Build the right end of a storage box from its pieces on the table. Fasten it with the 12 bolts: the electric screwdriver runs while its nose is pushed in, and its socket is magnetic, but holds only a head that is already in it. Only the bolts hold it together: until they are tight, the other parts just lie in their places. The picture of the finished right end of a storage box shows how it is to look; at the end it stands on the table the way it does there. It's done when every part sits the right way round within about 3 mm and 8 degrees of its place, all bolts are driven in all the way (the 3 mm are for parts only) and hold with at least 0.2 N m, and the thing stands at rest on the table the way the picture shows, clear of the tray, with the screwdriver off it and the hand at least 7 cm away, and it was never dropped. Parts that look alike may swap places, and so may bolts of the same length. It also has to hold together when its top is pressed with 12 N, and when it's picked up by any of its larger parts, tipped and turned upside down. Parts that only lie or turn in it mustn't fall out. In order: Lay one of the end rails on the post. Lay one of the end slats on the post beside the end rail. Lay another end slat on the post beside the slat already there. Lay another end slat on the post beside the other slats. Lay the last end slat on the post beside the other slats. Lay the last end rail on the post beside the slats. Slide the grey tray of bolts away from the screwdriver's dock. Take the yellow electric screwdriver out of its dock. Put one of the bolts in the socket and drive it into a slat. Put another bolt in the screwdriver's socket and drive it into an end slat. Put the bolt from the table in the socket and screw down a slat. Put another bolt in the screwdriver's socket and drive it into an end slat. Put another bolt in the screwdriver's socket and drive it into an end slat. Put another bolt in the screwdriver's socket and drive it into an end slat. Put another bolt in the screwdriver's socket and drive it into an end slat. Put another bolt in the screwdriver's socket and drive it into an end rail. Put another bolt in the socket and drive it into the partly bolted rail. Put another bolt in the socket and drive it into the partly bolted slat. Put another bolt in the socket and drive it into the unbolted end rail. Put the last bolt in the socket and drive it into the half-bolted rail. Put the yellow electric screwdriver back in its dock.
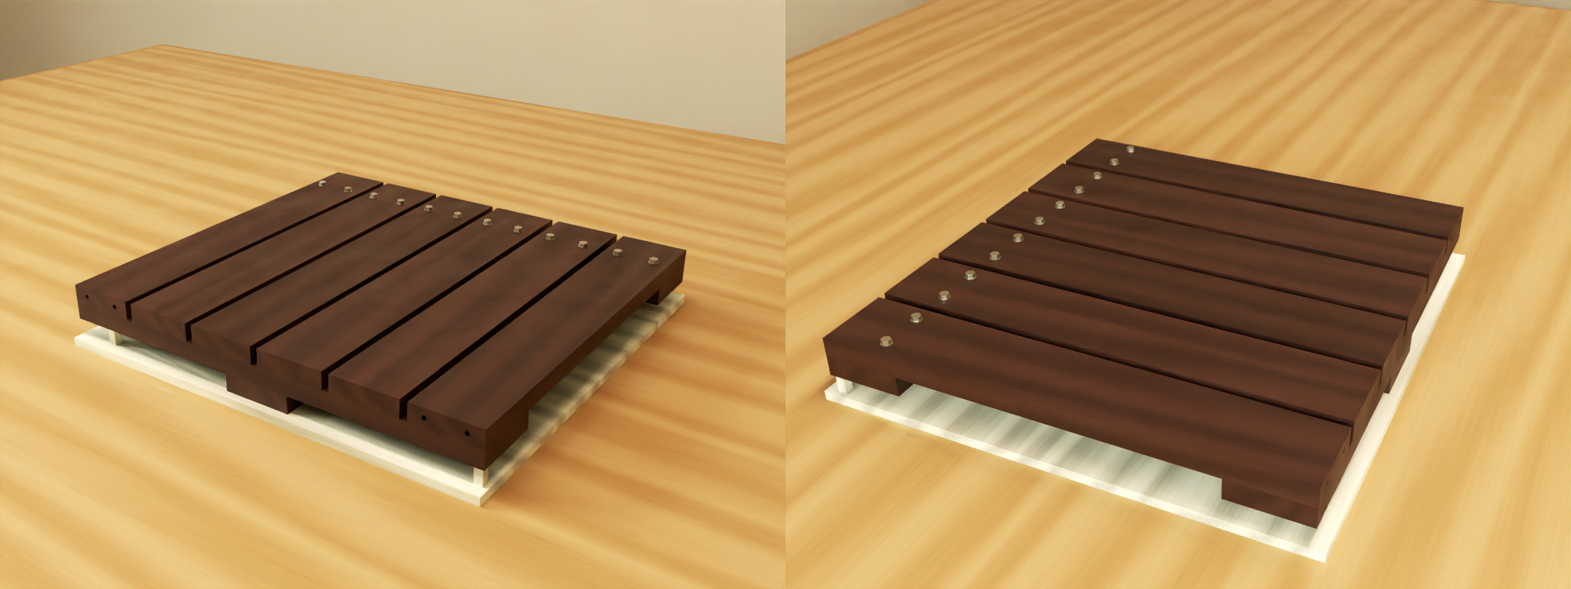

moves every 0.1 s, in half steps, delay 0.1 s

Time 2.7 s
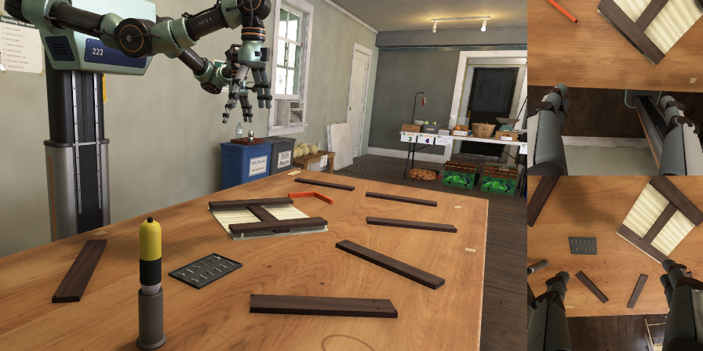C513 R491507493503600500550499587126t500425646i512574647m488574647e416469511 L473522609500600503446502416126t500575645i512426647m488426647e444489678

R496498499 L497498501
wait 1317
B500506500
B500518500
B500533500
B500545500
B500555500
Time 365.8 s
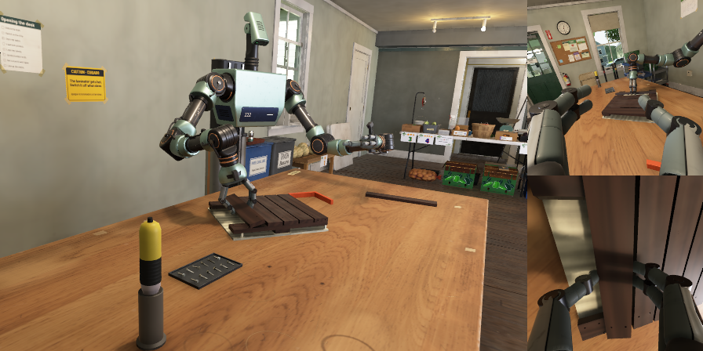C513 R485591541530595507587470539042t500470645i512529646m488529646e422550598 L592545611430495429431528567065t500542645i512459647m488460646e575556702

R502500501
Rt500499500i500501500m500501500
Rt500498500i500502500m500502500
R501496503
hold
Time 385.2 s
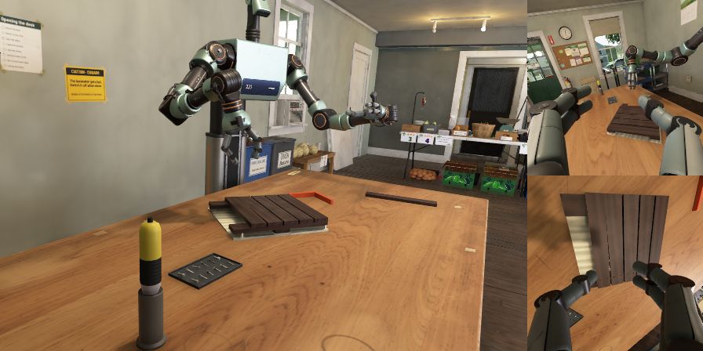C513 R487550542530595507587470539049t500466645i512533646m488533646e422517595 L592515611430495429431528567065t500542645i512459647m488460646e575526702

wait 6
R496506509499500502500
R493518517497500505500t500501500i500499500m500499500
R488542533495500511500t500504500i500495500m500495500
R485564548493500517500
R482576560494500520500t500501500i500499500m500499500
R477576564493502522500t500507499i500495499m500495499
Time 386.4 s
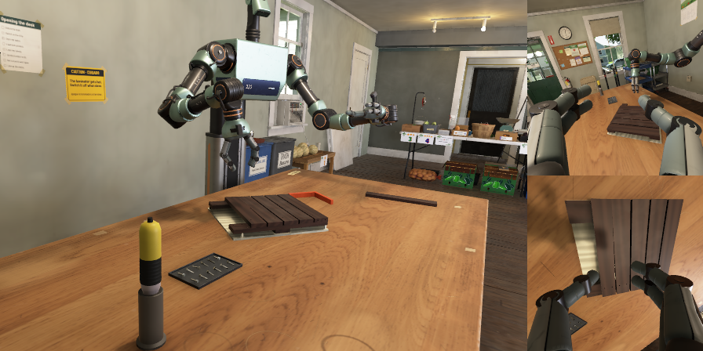C513 R484559548522597504589478540044t500469645i512529646m488530647e420522600 L592515611430495429431528567065t500542645i512459647m488460646e575526702

R476580565493502522500t500514497i500490498m500490498
R480582563494500520500t500518495i500486497m500486497
R485566552494500516500t500497501i500502501m500501501
R492544538497500512500
R497522519497500508500
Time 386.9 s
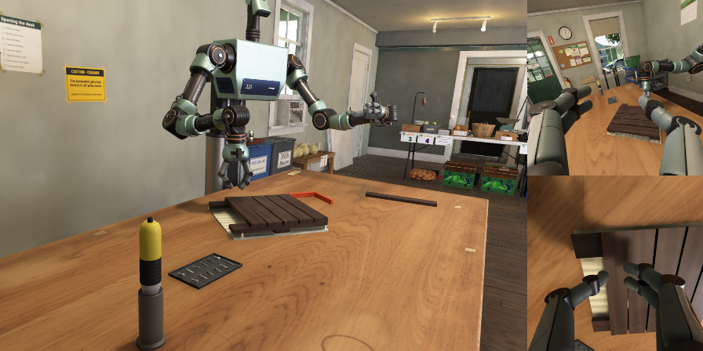C513 R478581564504600497592497540025t500480643i512521645m488521645e421535618 L592515611430495429431528567065t500542645i512459647m488460646e575526702

hold
R499500502
hold
hold
hold
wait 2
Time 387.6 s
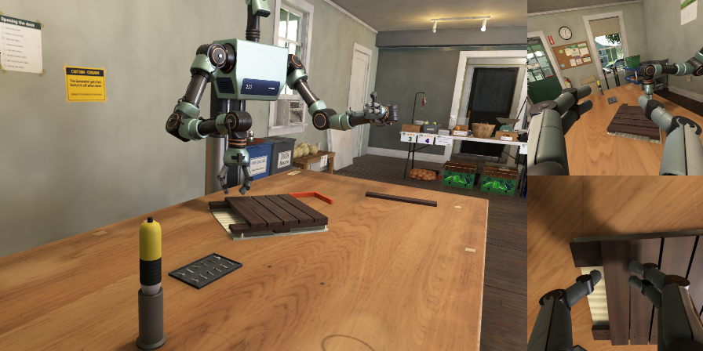C513 R478583565501600497592500540038t500472645i512527647m488527647e422536620 L592515611430495429431528567065t500542645i512459647m488460646e575526702

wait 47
R501504503
R501512503
R501518503
R501520503500502500500
R501518503
R499512502
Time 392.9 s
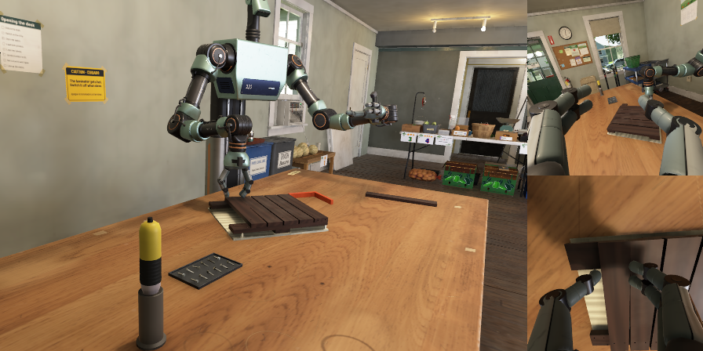C513 R479587565501600497592500539038t500472645i512527647m488527647e423537621 L592515611430495429431528567065t500542645i512459647m488460646e575526702

R498506503
R498504503
hold
Rm500501500
Rt500504500i500496500m500496500
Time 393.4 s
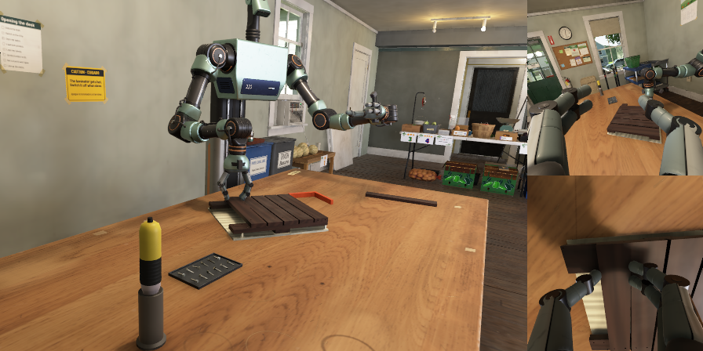C513 R479588566502600497592500539038t500472645i512527646m488527647e423537622 L592515611430495429431528567065t500542645i512459647m488460646e575526702

Rt500505500i500495500m500495500
hold
Rt500505500i500495500m500495500
Rt500504500i500495500m500500499
R497500501t500501500i500499500m500498500
Rt500505498i500496498m500495498
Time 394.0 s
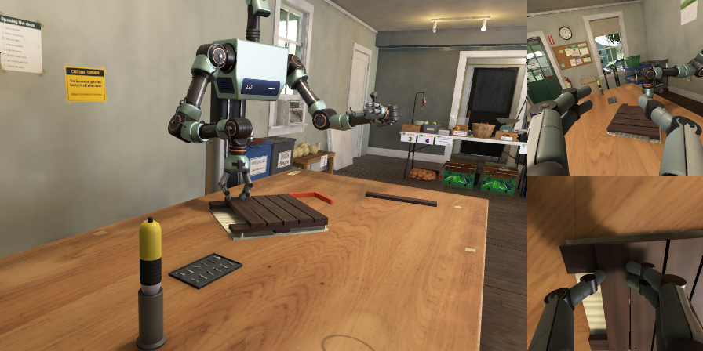C513 R479589566502600497592500539029t500477646i512523647m488523647e423537622 L592515611430495429431528567065t500542645i512459647m488460646e575526702

Rt500510496i500492497m500491497
Rt500512496i500490497m500489497
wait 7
R497496501
R499494502
R499492502
R501492503500500500500
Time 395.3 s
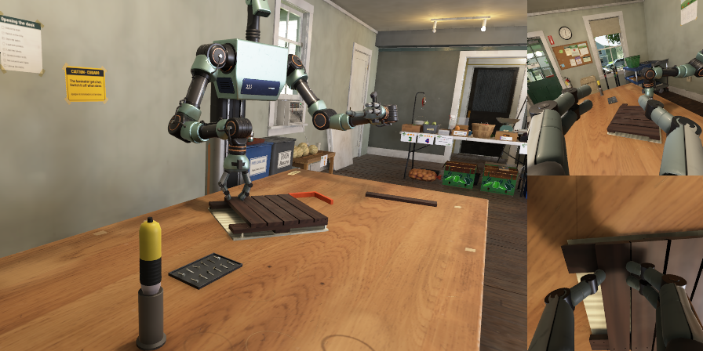C513 R479588566501600497592500539029t500478645i512523646m488523647e423537622 L592515611430495429431528567065t500542645i512459647m488460646e575526702

hold
R501496503
hold
hold
R499496502
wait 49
R497498501500498500500
R494498501
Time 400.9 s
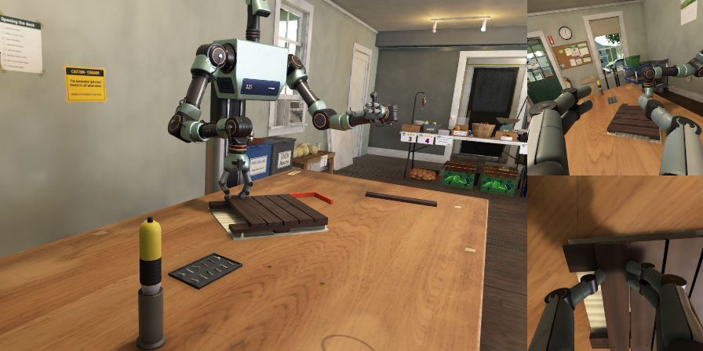C513 R479587565501600497592500540029t500478645i512523646m488523647e423537621 L592515611430495429431528567065t500542645i512459647m488460646e575526702

R494496501
hold
hold
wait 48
R501500503
hold
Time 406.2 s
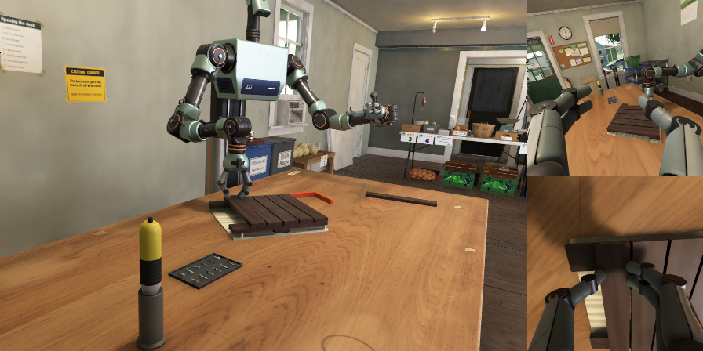C513 R478588565501600497592500540029t500478645i512523646m488523647e423537621 L592515611430495429431528567065t500542645i512459647m488460646e575526702

R501502503
R499502502
R499504502
R499504502
hold
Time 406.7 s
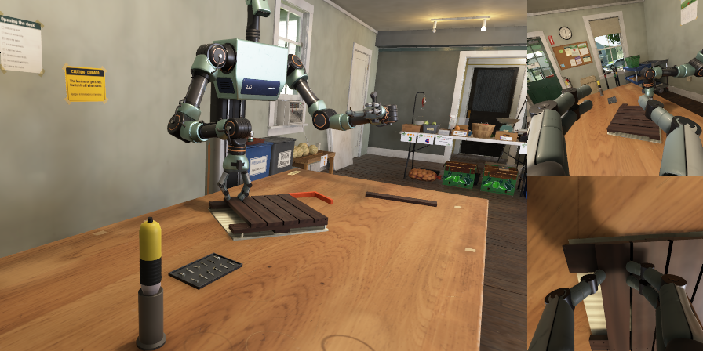C513 R478589565501600497592500540029t500478645i512523646m488523647e423537622 L592515611430495429431528567065t500542645i512459647m488460646e575526702

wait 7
R501502503t500512496m500490497
Rt500508497i500494498m500493498
Rt500501499i500499499m500498499
Rt500497500i500502500m500502500
Rt500497500
Rt500497500m500503501
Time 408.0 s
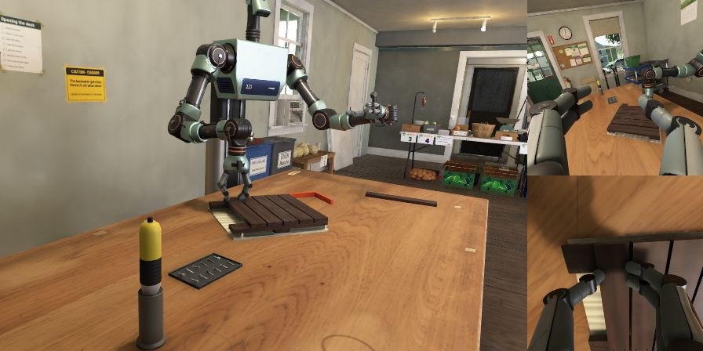C513 R478589565501600497592500540030t500476645i512523646m488522646e423537622 L592515611430495429431528567065t500542645i512459647m488460646e575526702

Rt500498500m500504501
Ri500502501
hold
Rm500504501
R499498502i500502501
R499492502
R499484502t500495500i500508500m500509500
R499468502t500492500i500509500m500510500
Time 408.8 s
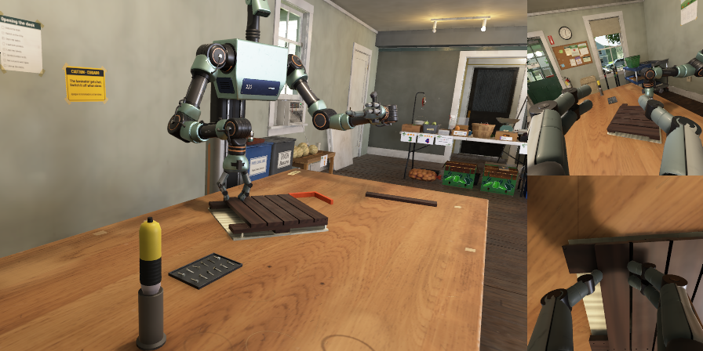C513 R478588565501600497592500540037t500473645i512526647m488528647e423537621 L592515611430495429431528567065t500542645i512459647m488460646e575526702

R496454502t500493500i500507500m500506500
R497450501i500503500m500502500
R499458502
R502474501
hold
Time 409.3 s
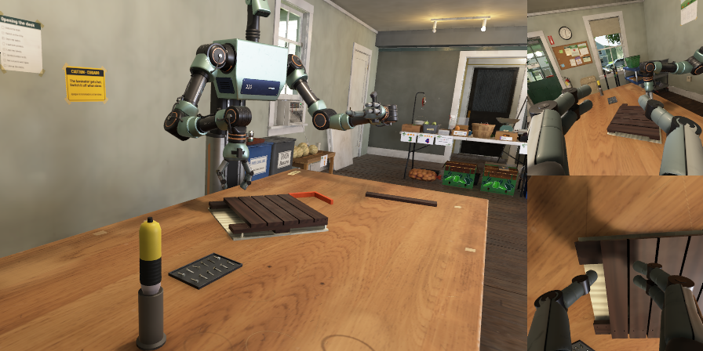C513 R478578565501600497592500540050t500466645i512533647m488534647e421534617 L592515611430495429431528567065t500542645i512459647m488460646e575526702

hold
hold
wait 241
R497496501 L502500504499500497500
R492486494 L508504510502500489500
R483472486 L521514519506500477500t500503500i500497500m500496501
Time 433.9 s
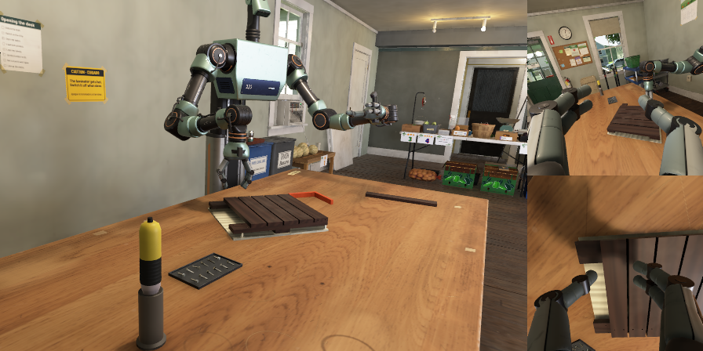C513 R478577565501600497592500540050t500466645i512533647m488534647e420534617 L592515611429496429431529567065t500542645i512459647m488460646e576525702

R472452477 L539530528511502459500
R462438470 L553542535515504445500
R455426463 L560546540517508439500
R453424459 L557546540518510440500
R456424458 L557546540519514438500
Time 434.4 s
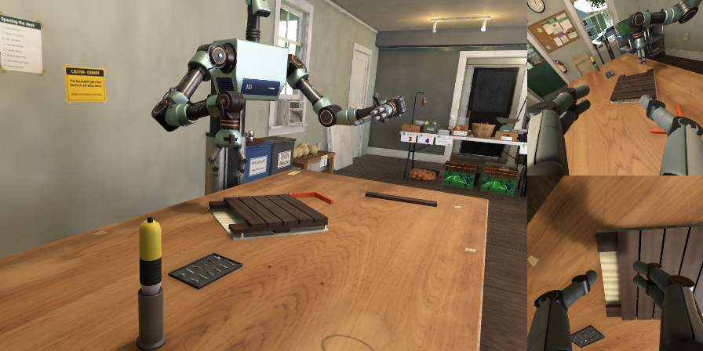C513 R469563557501600497592500540050t500466645i512533647m488534647e407518603 L606525619433533434451547573071t500545645i512456647m488456647e584519704

R463436466 L556548542521516440500
R472452477 L560550543522520438500
R481470485 L560552543525524437500
L557552540525526440500
R497496501 L554550538527524446500
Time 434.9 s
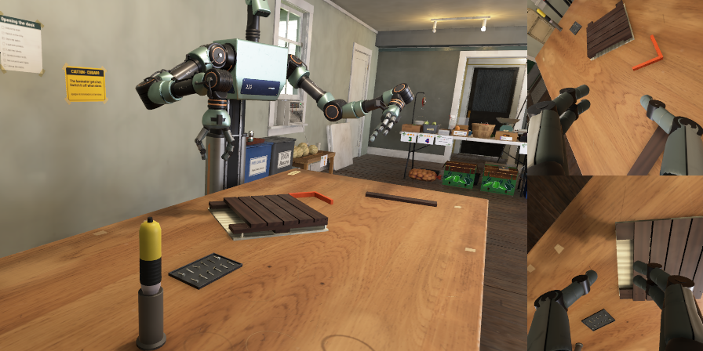C513 R462551550501600497592500540050t500466645i512533647m488534647e400504597 L622536629452573452489549586071t500545645i512456647m488456647e587514701

R498498503 L556550539530526448500
L556548539530528451500
L555546537532530452500
L550544533532530456500
L537532524525522469500
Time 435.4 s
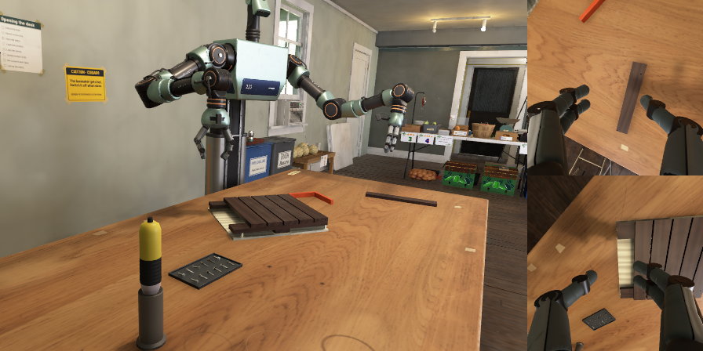C513 R462550550501600497592500540050t500466645i512533647m488534647e400504597 L638548638484597483529522593071t500545645i512456647m488456647e585513696

L521520516515512481500
hold
L501502503502502497500
L499498502
hold
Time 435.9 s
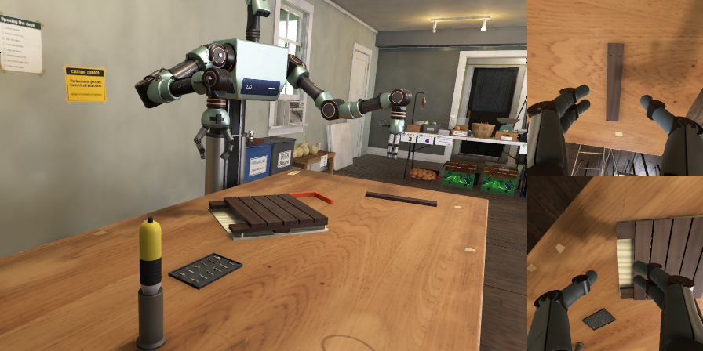C513 R462550550501600497592500540050t500466645i512533647m488534647e400504597 L643552641498600497542504591071t500545645i512456647m488456647e583513693

hold
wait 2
L501500503
R499506504 L501508503
R499522504e504530501 L499522502e501522498
R499536502e504548498 L498538503e501542498
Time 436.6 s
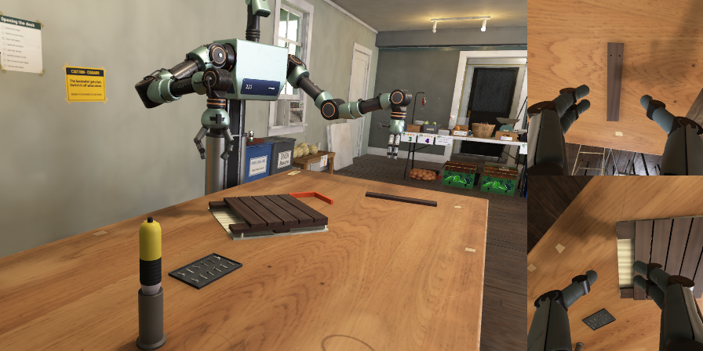C513 R462552550501600497592500540050t500466645i512533647m488534647e400506598 L643553641499600497542504591071t500545645i512456647m488456647e582515693

R499548502e504558498 L499548502e501556498
R499554502e504564498 L502554501e502560497
R498560503e502570497 L501560503e502566497
R498562503e501574496 L499562504e502574497
R499562504e500576493 L499564502e503578495
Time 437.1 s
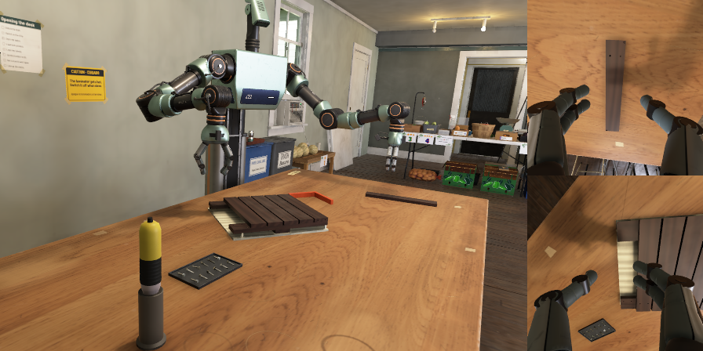C513 R462567550501600497592500540050t500466645i512533647m488534647e401521598 L643568641499600496542504591071t500545645i512456647m488456647e582529694

R501556503e498574489 L499558502e507578493
R499548502e496566488 L502548501e507574493
R499532502e493552486 L502532501e510562492
R498518503e493538486 L502518501e508548491
Re496524488 Le507530493
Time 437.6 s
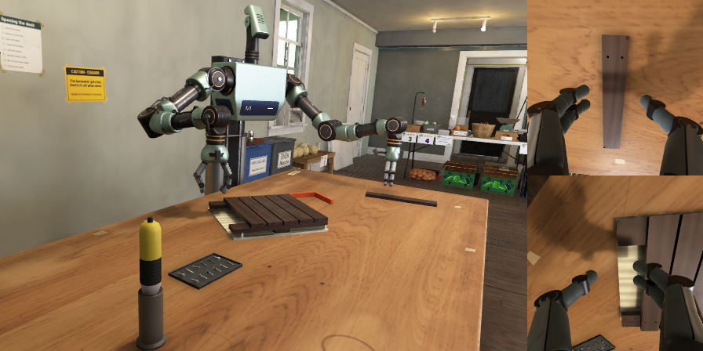C513 R462579550501600497592500540050t500466645i512533647m488534647e401532599 L643581641499600496542504591071t500545645i512456647m488456647e582539694

L501500503
hold
hold
hold
hold
